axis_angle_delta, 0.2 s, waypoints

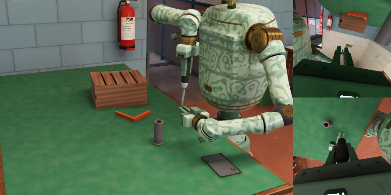R 365 129 323, 0 0 -100, -87 -50 0, 31. L 368 129 151, 0 -100 0, 100 0 0, 11. Base. Camera 1082 1272 741, -39 -84 -37, -91 42 2

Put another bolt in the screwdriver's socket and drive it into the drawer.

right position: 0.0 -0.2 1.7; rotation: 0.51 0.85 -0.16 0.4; gripper: 0.0
left position: 0.1 2.0 -0.1; rotation: 0.96 0.22 -0.14 0.5
